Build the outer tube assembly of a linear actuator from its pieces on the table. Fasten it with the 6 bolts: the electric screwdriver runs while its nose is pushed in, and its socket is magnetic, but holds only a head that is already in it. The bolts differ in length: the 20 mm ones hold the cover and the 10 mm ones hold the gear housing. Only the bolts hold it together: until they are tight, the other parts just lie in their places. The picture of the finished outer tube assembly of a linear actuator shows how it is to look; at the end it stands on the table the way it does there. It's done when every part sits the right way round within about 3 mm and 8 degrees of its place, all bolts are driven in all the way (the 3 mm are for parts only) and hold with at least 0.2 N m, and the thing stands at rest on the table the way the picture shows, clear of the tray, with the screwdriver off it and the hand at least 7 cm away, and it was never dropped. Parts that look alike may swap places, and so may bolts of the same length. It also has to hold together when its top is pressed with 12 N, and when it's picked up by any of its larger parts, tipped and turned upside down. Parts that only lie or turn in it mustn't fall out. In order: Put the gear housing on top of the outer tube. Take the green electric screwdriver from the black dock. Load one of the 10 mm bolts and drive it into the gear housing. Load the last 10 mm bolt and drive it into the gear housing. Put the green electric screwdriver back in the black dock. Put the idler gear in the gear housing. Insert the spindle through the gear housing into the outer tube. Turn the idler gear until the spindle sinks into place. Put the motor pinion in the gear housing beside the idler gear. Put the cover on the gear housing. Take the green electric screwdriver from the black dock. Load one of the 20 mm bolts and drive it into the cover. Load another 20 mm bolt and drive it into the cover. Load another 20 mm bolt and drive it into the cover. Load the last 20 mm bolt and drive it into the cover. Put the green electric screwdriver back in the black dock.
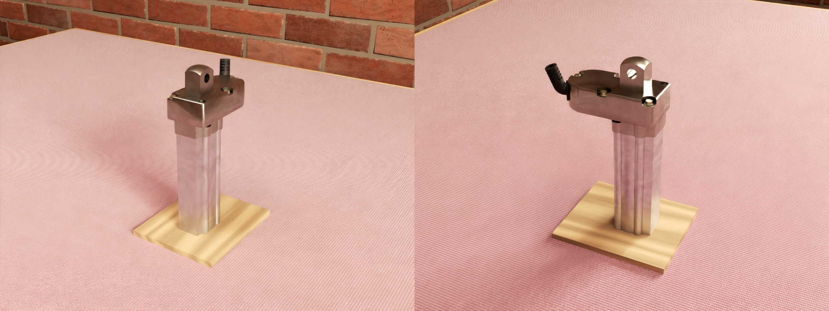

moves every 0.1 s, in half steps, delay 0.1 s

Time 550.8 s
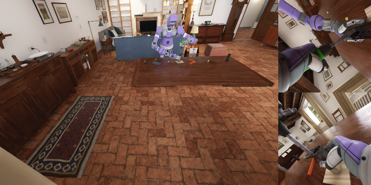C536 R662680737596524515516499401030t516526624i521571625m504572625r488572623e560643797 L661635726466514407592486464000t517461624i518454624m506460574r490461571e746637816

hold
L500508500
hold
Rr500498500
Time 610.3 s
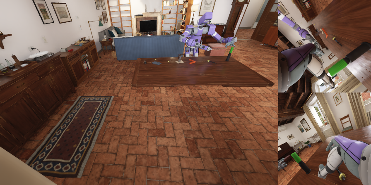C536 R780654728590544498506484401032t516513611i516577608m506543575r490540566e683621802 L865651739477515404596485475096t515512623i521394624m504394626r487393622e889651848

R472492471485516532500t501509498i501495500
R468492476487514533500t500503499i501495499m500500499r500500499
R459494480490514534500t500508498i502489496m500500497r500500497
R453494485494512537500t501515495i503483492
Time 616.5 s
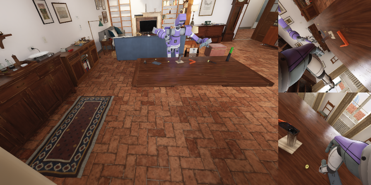C536 R616657746500600499516499401017t517525607i517569608m506543574r490540566e567588828 L763651749477515404596485475096t515512623i521394624m504394626r487393622e788651858

B500490500
B500493500
hold
hold
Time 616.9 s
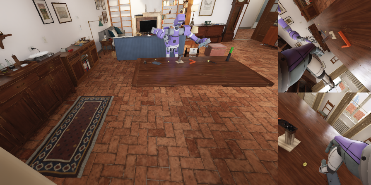C536 R612657747500600499516499401017t517525607i517569608m506543574r490540566e562588828 L759651749477515404596485475096t515512623i521394624m504394626r487393622e783651859

hold
hold
hold
hold
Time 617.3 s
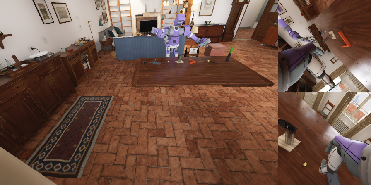C536 R612657747500600499516499401017t517525607i517569608m506543574r490540566e562588828 L759651749477515404596485475096t515512623i521394624m504394626r487393622e783651859

hold
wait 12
R500514500
R499532498
R498556496
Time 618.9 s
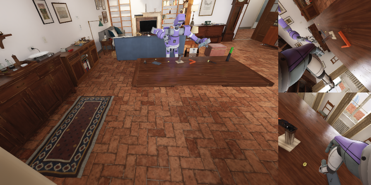C536 R612658747500600499516499401017t517525607i517569608m506543574r490540566e562588828 L759651749477515404596485475096t515512623i521394624m504394626r487393622e783651859

R496576496
R496592497e501556484
R496602497 Le500500500
R499598498e511556481
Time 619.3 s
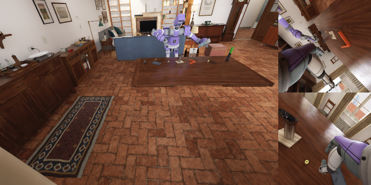C536 R612673746500600499516499401017t517525607i517569608m506543574r490540566e563596825 L759651749477515404596485475096t515512623i521394624m504394626r487393622e783652859

R506588495
R509582500
R510558502
R507530501
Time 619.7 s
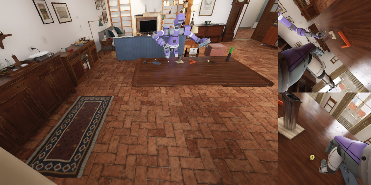C536 R613692746500600499516499401017t517524607i517569608m506543574r490540566e566608821 L759651749477515404596485475096t515512623i521394624m504394626r487393622e783651859

R504512500
hold
hold
hold
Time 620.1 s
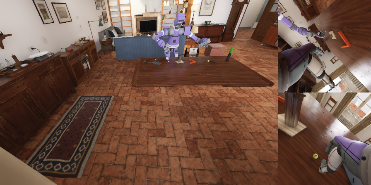C536 R614696746500600499516499401017t517524607i517569608m506543574r490540566e567611820 L759651749477515404596485475096t515512623i521394624m504394626r487393622e783651859

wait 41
R510508502
R522516505
R528528506500498500500
R527534505
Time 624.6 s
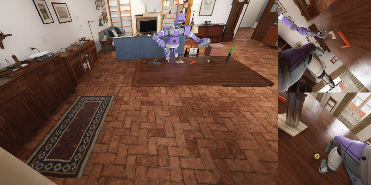C536 R616698746500600499516499401017t517524607i517569608m506543574r490540566e568612819 L759651749477515404596485475096t515512623i521394624m504394626r487393622e783651859

R514530502e512516488
R504522500
hold
R500502500
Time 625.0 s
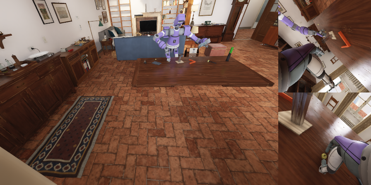C536 R619704747500600499517499401017t517524607i517569608m506543574r490540566e570616817 L759651749477515404596485475096t515512623i521394624m504394626r487393622e783652859

hold
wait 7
Rt500502500i500498500
Rt500503499i500498499
Ri500497499m500500497r500500497
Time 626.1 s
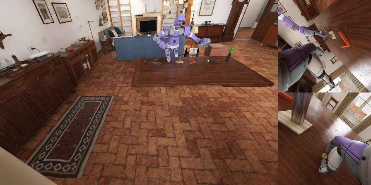C536 R619704747500600499517499401016t517525607i517569608m506543574r490540566e570616817 L759651749477515404596485475096t515512623i521394624m504394626r487393622e783651859

Rt500502499
Rm500500497r500500497
Rt500502500i500499500m500500497r500500497
Ri500498500m500500497
